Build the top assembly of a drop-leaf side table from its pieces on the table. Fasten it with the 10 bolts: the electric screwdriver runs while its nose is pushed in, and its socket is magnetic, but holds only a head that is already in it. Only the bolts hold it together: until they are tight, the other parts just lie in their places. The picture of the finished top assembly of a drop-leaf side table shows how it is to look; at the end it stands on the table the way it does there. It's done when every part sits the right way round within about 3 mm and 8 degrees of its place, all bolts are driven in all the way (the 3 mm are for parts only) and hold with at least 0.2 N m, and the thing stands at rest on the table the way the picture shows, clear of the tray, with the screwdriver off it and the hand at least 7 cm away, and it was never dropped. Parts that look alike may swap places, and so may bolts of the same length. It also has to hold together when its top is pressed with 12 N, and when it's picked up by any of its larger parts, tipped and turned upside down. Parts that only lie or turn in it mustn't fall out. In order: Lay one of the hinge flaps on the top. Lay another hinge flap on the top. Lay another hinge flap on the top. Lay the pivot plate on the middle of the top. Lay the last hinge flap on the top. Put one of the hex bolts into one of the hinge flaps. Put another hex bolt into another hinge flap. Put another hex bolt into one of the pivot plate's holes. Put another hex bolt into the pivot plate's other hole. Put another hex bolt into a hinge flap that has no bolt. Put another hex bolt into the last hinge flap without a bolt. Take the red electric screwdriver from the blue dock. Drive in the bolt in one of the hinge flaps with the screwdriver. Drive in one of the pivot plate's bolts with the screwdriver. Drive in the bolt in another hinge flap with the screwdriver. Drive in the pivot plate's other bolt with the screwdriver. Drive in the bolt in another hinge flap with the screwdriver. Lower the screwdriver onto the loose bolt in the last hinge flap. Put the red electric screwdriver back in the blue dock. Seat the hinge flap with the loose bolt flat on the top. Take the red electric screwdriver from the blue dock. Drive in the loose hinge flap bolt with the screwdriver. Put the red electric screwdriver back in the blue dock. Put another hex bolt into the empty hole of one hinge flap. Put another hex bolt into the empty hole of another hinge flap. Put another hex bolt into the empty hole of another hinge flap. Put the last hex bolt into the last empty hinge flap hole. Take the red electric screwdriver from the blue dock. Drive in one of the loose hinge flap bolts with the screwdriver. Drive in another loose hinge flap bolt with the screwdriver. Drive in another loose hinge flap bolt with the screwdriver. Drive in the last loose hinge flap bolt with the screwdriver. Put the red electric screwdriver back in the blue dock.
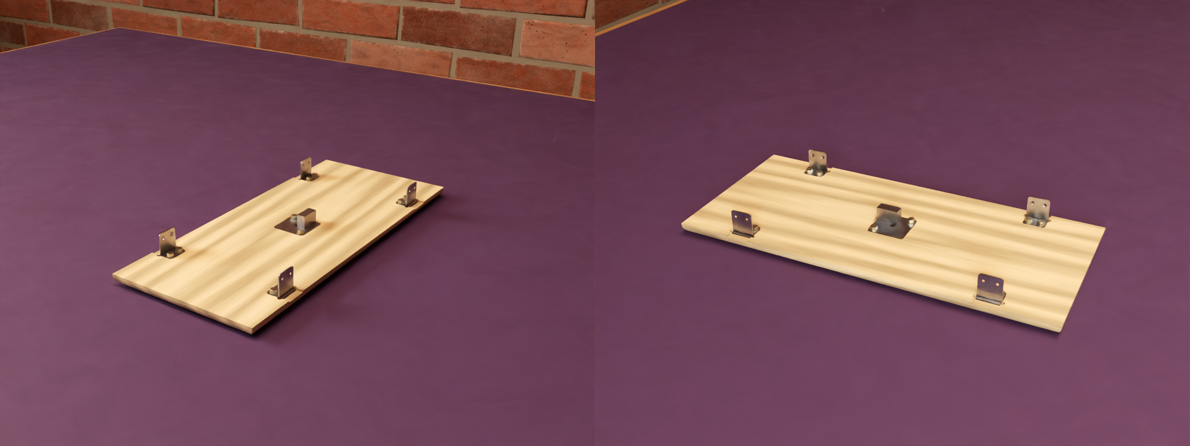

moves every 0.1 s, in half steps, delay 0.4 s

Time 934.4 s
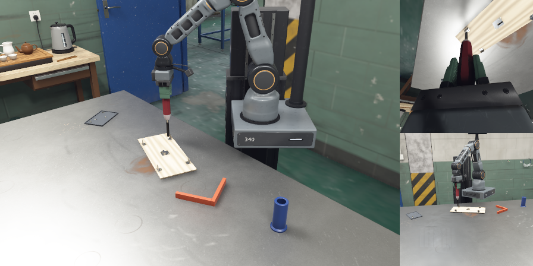C526 R465621577499600500491500400029e535524573

R500504500
hold
R502496501
hold
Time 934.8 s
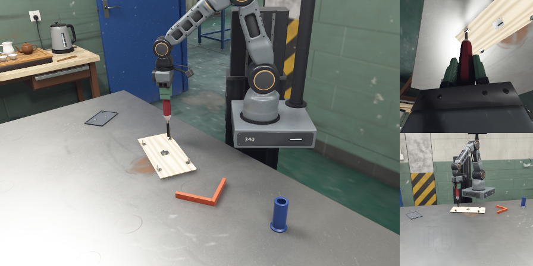C526 R465622577499600500491500400029e534524573

R500498500
hold
hold
hold
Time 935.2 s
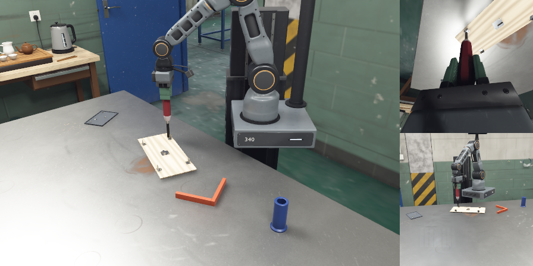C526 R465622577499600500491500400029e535524573

hold
hold
hold
hold
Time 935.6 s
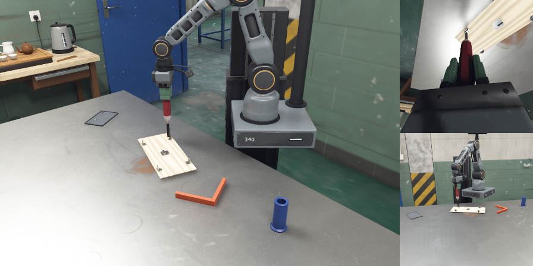C526 R465622577500600500491500400029e534524573

hold
hold
hold
hold
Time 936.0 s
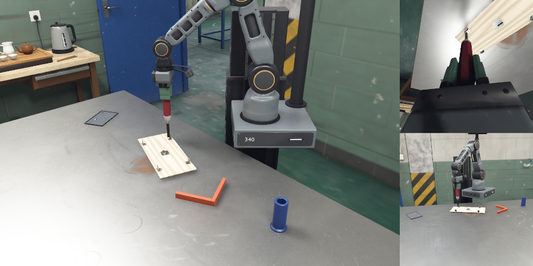C526 R465622577500600500491500400029e534524573

R501500498
R504500498
R504502498503500500500
R504502501
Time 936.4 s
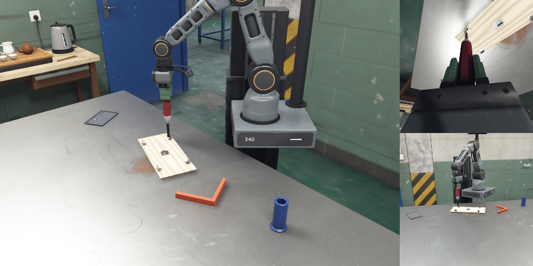C526 R465622577500600500491500400029e534524573

hold
R499500504
R497500503
R496500502
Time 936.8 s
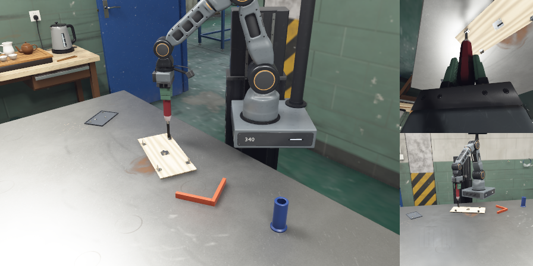C526 R465623577499600501491500400029e535524573

R496500499
R497500497
R498500496
R501500496
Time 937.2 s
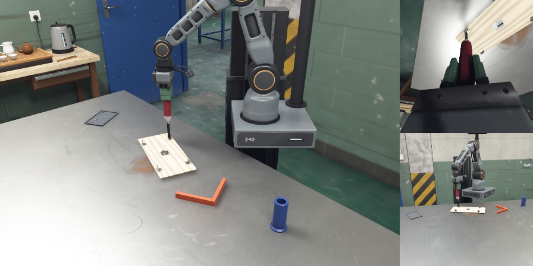C526 R465623577500600500491500400029e534524573

R503498497
R506498500
R503498503
R502498504
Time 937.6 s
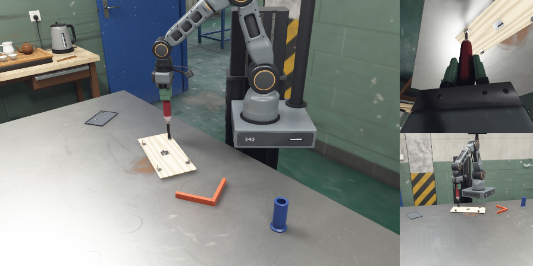C526 R465623577500600501491501400029e534524573

hold
R499498502
R498498499
hold
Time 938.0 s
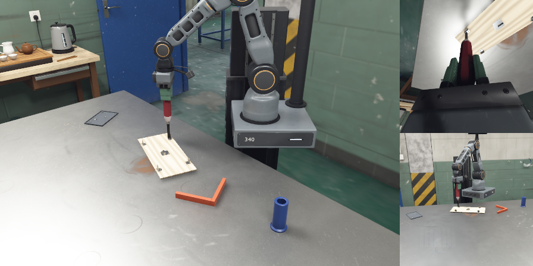C526 R465623577499600501491501400029e535524573

R500498500
R502498501
hold
R501500498
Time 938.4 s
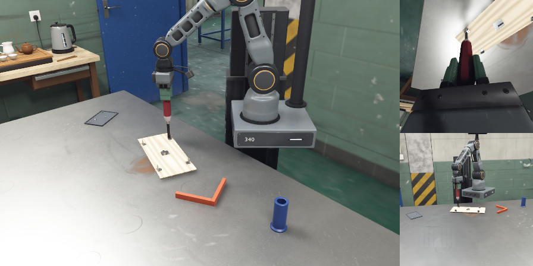C526 R465623577500600501491501400029e534524573

hold
hold
hold
hold
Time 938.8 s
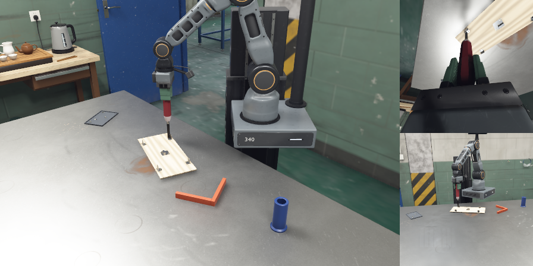C526 R465623577499600501491501400029e535524573

hold
hold
hold
hold
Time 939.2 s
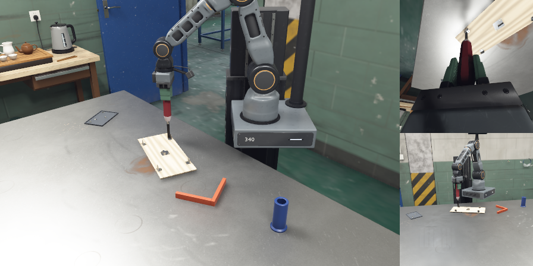C526 R465623577499600501491501400029e535524573

hold
hold
hold
hold
hold
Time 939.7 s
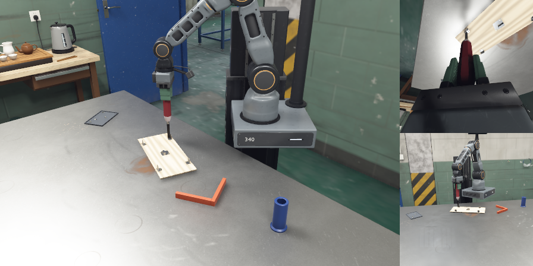C526 R465623577499600501491501400029e535524573

hold
R499498502
R497498500
R497496500
R498496499
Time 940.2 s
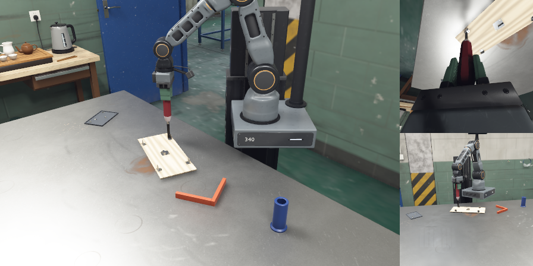C526 R465623577499600501491501400029e535524573

R498498499
R500500500
R500502500
R501502498
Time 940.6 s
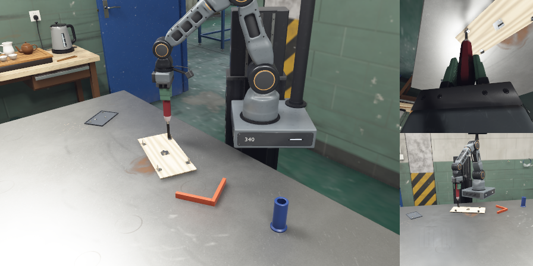C526 R465623577500600501491501400029e534524573

R503500497
hold
R503500500
R503500503
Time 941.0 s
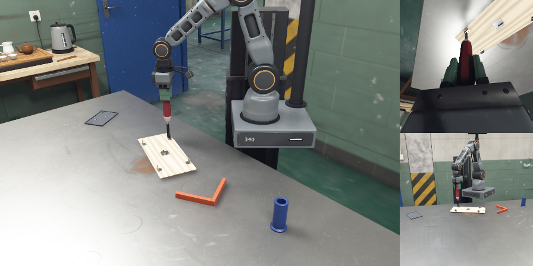C526 R465623577500600501491501400029e534524573

R502500504
R500500503
R496500502
hold
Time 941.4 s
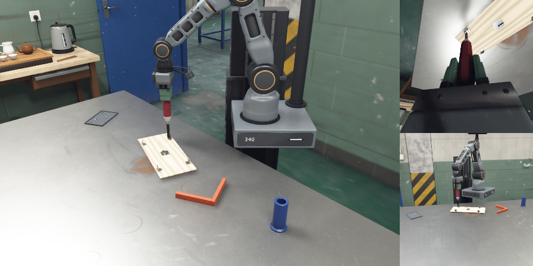C526 R465623577499600501491501400029e535524573

R498500499
hold
R501502498
hold
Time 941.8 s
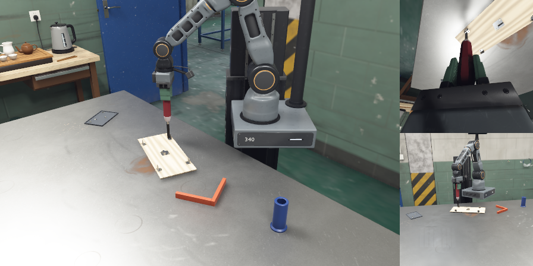C526 R465623577500600500491500400029e534524573

hold
R502504501
hold
hold
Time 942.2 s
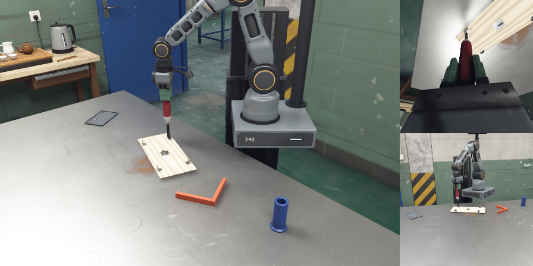C526 R465623577499600501491501400029e534524573

R500502500
hold
hold
hold
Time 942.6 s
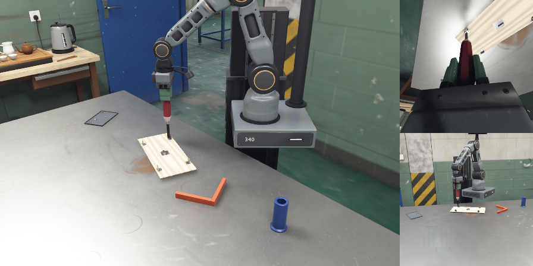C526 R465623577499600500491500400029e534524573

hold
hold
hold
hold
hold
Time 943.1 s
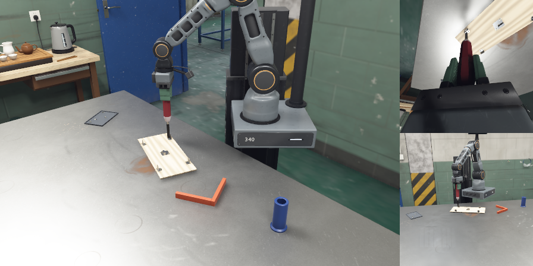C526 R465623577499600501491501400029e534524573

hold
hold
hold
hold
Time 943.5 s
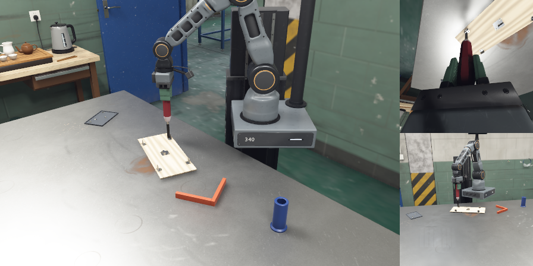C526 R465623577499600501491501400029e534524573

hold
R503506500
R503508500
R503510500
R501512498
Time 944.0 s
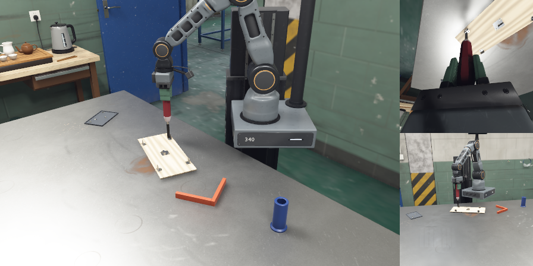C526 R465623577499600501491501400029e534524573

R501514498
R500514500
R500516500
R501518498
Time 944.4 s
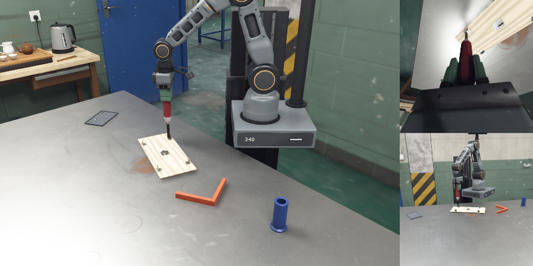C526 R465624577499600501491501400029e534524573

R503518500
R503520500498500499500
hold
hold
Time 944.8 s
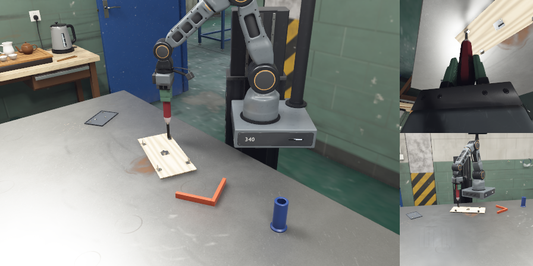C526 R465624577499600501491501400029e533524573

R501520498
hold
R500520500
hold
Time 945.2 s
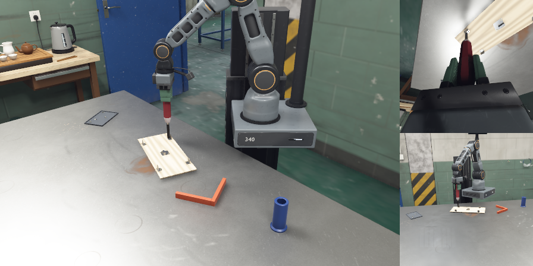C526 R465624577499600501491501400029e534524573

hold
R503520500
hold
R503522500
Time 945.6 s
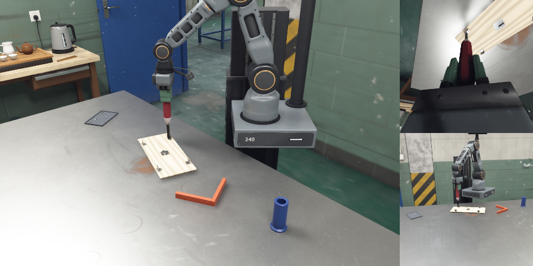C526 R465624577499600501491501400029e533525573

hold
hold
hold
hold
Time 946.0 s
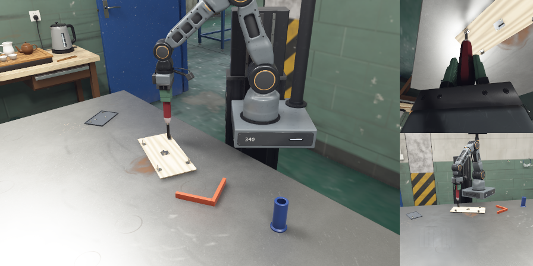C526 R465625577499600501491500400029e533525573

hold
R502520501
hold
hold
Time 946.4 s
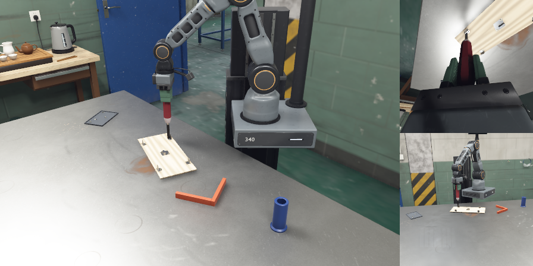C526 R465625577499600500491500400029e533525573

hold
hold
hold
hold
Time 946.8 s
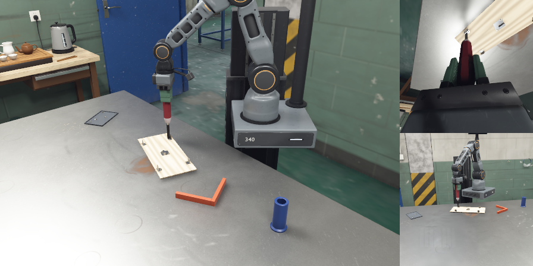C526 R465625577499600500492500400029e533525573

hold
hold
hold
hold
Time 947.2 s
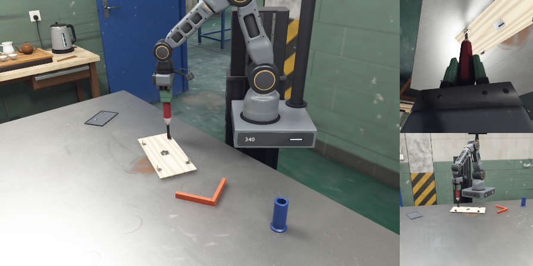C526 R465625577499600500491500400029e533525573

hold
hold
hold
hold
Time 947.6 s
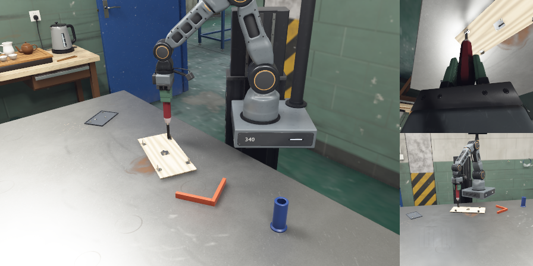C526 R465625577499600500491500400029e533525573

hold
hold
hold
hold
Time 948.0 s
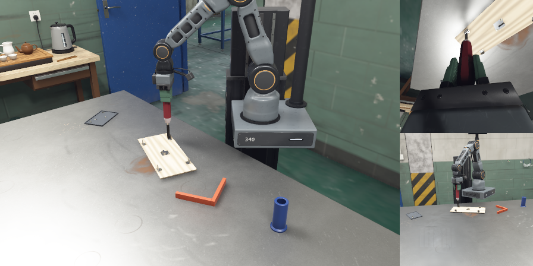C526 R465625577499600500491500400029e533525573

R503518500
R503514500
R503508500
R501502498
R501498498
R501496498
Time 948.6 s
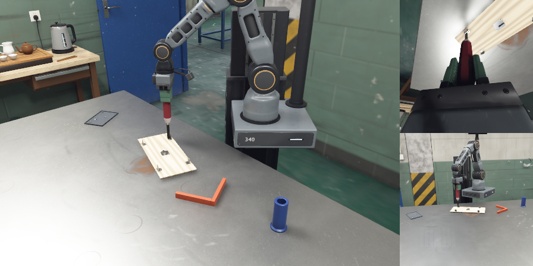C526 R465625577499600500491500400029e533525573

R500498497501500498500
R496500492504502495500
R490500487508500494500
R487502478511500491500
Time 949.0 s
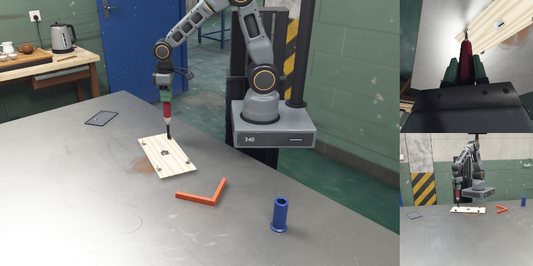C526 R465624577499600500491500400029e534524573

R483504473515500489500
R482506469517500489500
R479508466519500487500
R476510467520500485500
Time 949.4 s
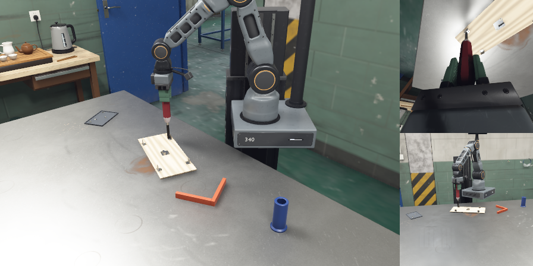C526 R464624575502600505491506401029e531525572

R476512467519500487500
R477512468517500489500
R482512472516500490500
R484510476512500492500
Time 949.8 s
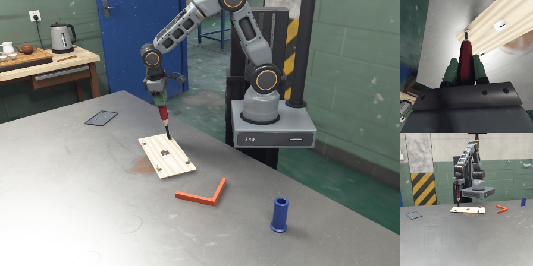C526 R459625568513597521492522403029e521530566

R490508484508500494500
R495504491505500497500
R497502495
R498498496
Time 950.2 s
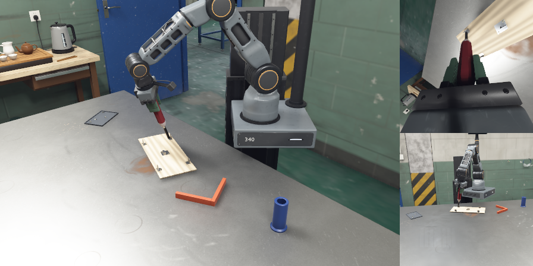C526 R455627562522591535495537407029e512536560

R498494499
R500492500
hold
R500496500501500498500
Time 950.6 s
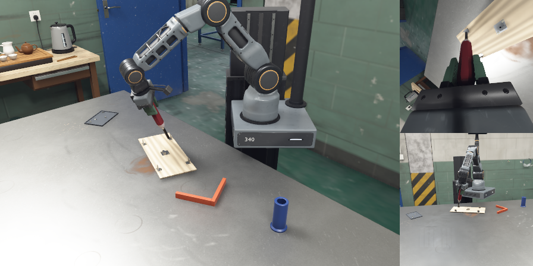C526 R454628560525589539496541409029e510538559

hold
hold
hold
hold
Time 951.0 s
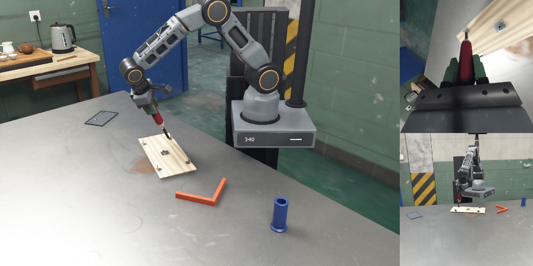C526 R454627560524589538496540408029e510537559

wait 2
R500494500
R500486500
R501474496500498500500
R503466487497494503500
R509468455489480507500
R516478422479466509500
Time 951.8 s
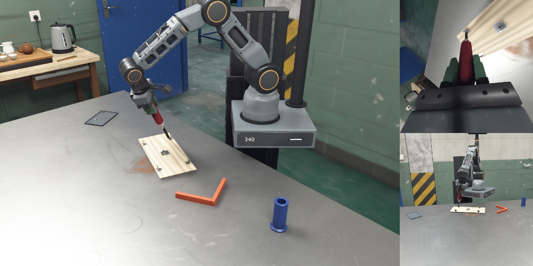C526 R454626560525589538496540409029e511537559

R520484402474460509500
R520486399471458510500
R520486402472458508500
R521484400472460505500
